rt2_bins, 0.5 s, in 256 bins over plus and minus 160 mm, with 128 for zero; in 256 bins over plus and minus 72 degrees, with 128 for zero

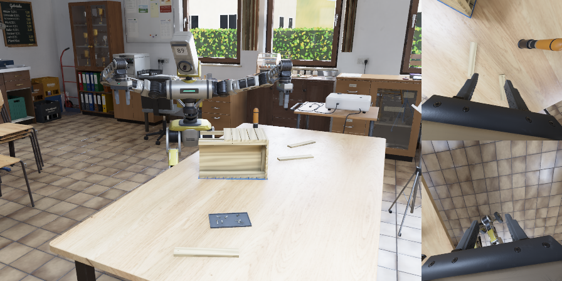R 383 -368 291, -1 0 -100, -41 -91 0, 57. L 464 513 280, 0 0 -100, -99 -14 0, 58. Base. Camera 2364 9 662, -96 5 -29, 6 100 0

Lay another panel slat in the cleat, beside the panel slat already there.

0 128 128 128 128 128 128 123 116 139 111 128 128 132 122 128 128 128
